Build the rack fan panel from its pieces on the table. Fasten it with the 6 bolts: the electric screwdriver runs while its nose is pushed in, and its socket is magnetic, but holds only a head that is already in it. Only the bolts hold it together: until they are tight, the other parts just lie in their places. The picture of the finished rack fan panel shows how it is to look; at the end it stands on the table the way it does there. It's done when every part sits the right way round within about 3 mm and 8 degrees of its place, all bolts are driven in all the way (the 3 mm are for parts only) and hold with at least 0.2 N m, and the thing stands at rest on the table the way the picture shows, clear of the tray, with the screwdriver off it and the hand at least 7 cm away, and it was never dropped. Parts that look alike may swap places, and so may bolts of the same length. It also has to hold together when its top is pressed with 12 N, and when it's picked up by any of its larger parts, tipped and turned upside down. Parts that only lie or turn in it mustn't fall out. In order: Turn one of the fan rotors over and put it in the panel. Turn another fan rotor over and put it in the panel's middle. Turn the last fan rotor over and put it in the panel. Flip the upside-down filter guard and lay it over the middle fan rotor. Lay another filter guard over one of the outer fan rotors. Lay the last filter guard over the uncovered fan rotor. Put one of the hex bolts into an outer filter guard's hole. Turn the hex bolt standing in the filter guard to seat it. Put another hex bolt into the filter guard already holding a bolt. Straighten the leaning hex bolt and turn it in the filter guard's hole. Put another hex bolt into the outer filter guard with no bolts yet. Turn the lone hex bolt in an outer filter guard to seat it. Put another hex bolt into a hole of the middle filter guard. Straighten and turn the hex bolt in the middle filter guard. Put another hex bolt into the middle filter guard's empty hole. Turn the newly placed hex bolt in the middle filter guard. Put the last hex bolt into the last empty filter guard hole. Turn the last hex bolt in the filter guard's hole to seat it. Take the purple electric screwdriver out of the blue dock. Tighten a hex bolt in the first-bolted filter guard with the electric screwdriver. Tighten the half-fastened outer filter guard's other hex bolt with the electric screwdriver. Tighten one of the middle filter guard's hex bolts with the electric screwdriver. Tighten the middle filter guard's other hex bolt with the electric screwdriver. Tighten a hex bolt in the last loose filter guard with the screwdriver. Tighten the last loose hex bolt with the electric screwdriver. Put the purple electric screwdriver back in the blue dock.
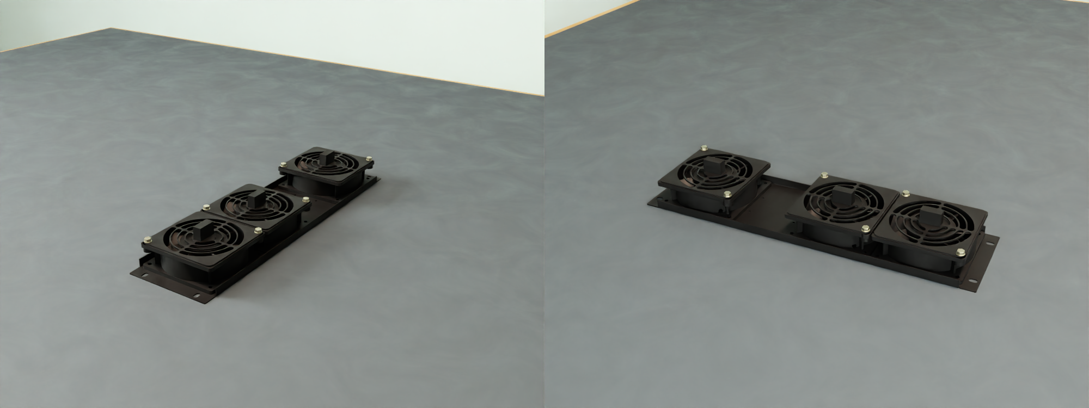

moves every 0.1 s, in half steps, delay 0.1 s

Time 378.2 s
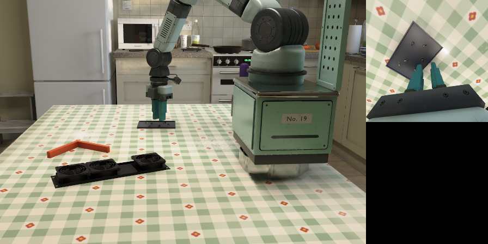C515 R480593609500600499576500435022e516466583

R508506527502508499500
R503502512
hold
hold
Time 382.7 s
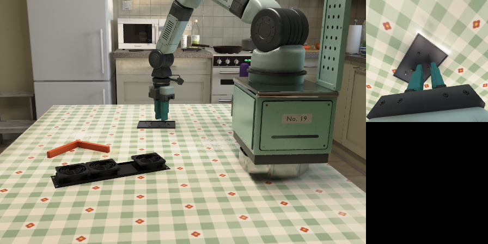C515 R481594613500600500574500432020e517467584

R501524497500504500500
R501522497500504500500
R501520497
R500514500
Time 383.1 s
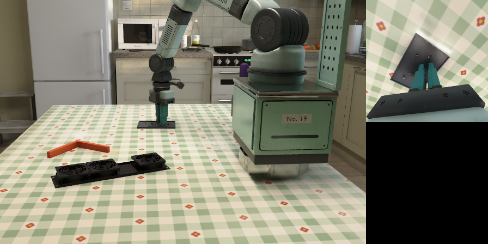C515 R482598613500600500572500430011e515471585

R500510500
hold
hold
hold
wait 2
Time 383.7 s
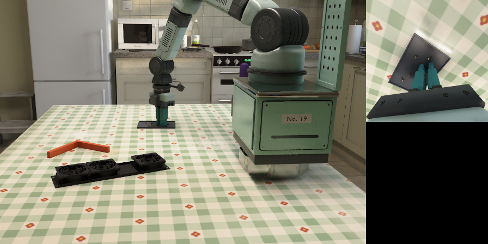C515 R482600613500600500571500430011e515472586

R500502500500500500489
hold
hold
R500502500
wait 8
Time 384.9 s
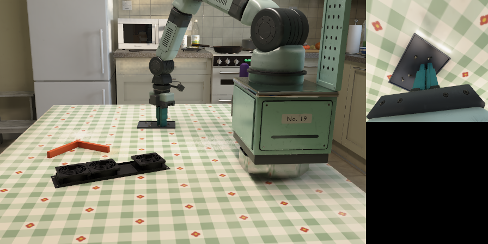C515 R482600613500600500571500430006e515472586

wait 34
R500500500
R501496497
R499488487499502498500
R495482471497506497500
R493478451495510494500
R490474430492516488500
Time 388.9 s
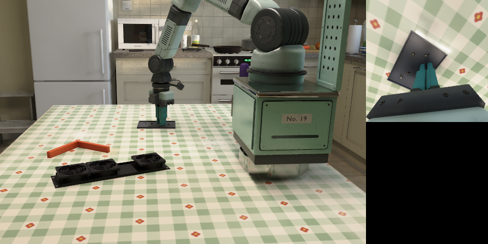C515 R481598608501600498569498428006e513468582

R488476408489520485500
R490478397487524482500
R492482391485526478500
R490482388485530476500
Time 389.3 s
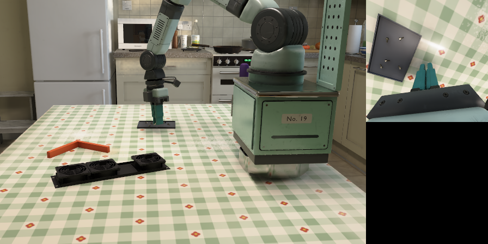C515 R479593589512599490556485419006e506464572

R493486389485534472500
R499490393486536465500
R502494391486540460500
R505498396488544455500e460538470
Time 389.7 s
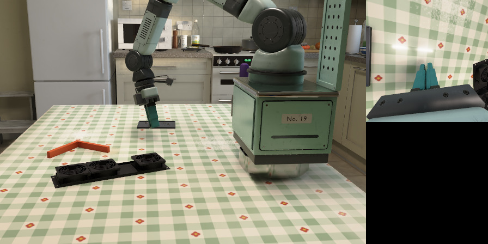C515 R478590565529592475528466410006e497466562

R504500399490546450500
R502502404492544444500
R497502404495542441500
R492498407497540437500
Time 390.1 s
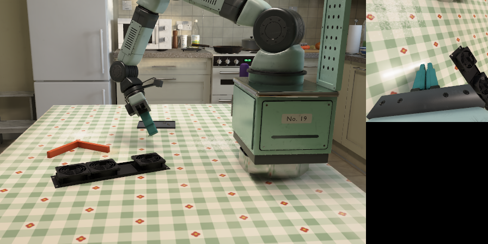C515 R479590544550574456483458411006e487478555

R485494406501536436500
R475490404503534435500
R468488407505528438500
R464488413505522445500
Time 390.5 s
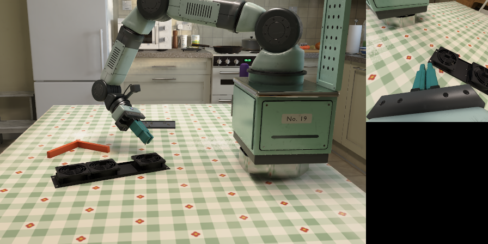C515 R475588523566547441445477420006e480495546

R466492427503516454500
R475498446501512469500
R484504466501508482500
R492508484500504491500
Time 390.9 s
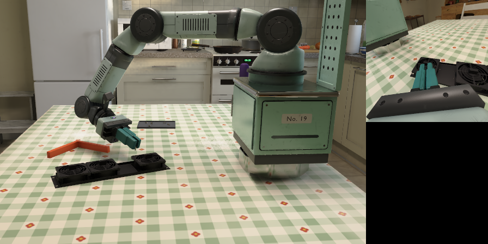C515 R469587510571529436434497425006e477506540

R496506495
hold
hold
R500500500
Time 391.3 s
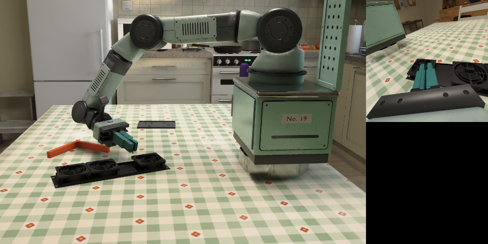C515 R468588508571526434432499427006e477509539

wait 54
R500502500
hold
R500504500
R499506498
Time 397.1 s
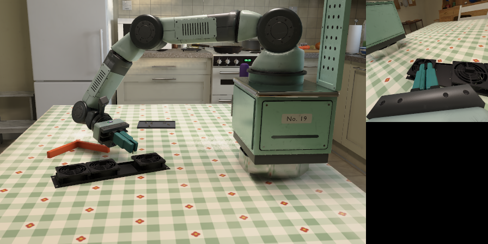C515 R468588508571526434432499427006e477510539

R501506497
R501506497
R500506500
R500506500
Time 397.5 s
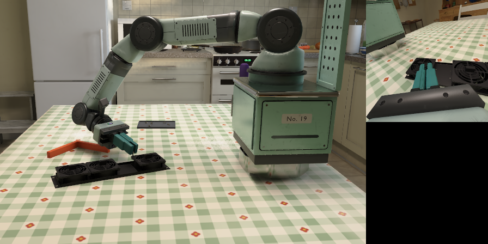C515 R468590508571526434432499427006e477511539

R500506500
R500506500
hold
R500502500
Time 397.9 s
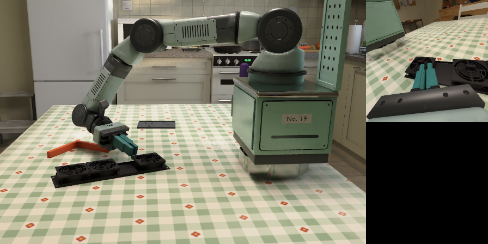C515 R468591508571526434432499427006e477512539

R500502500
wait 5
R500502500
R498502501
hold
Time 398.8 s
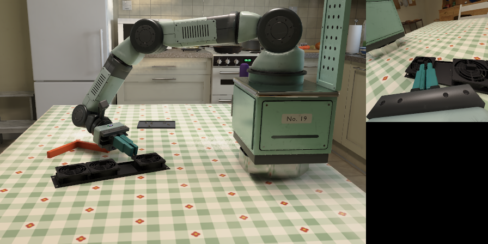C515 R468591508571526434432499426006e477513539

R497502499
hold
R499502498
hold
R502502499
hold
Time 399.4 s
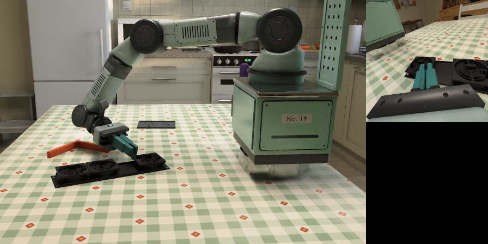C515 R468591508571526435432500426006e477512539

R501502502
hold
R498502501
hold
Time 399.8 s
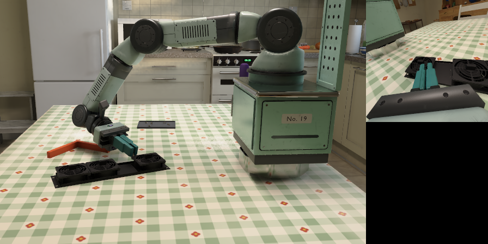C515 R468591508571526434432499427006e477513539

hold
R500502500
hold
hold
hold
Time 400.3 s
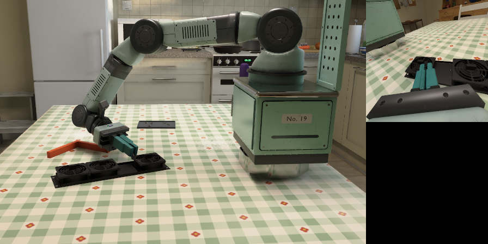C515 R468591508571526434432499427006e477513539

hold
Re502502510
hold
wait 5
R500500500503500501515
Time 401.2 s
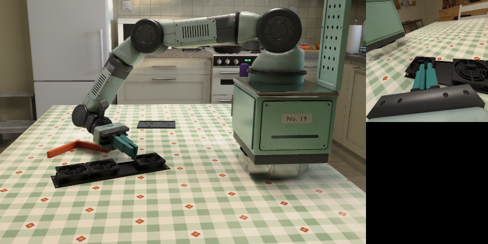C515 R468591508571526434432499427006e478513540

R500500500503500501505
R501500502500500500500
hold
hold
